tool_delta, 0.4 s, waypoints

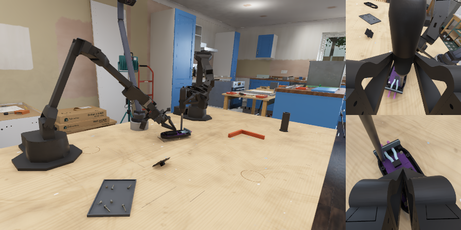R 16 291 937, 72 69 0, 0 0 -100, 0. L 56 159 956, -72 46 -52, -64 -12 76, 32. Camera 337, 1 23 97, 100 -4 0

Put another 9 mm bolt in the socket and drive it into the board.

R500500500500500501500 L498499502500500501495
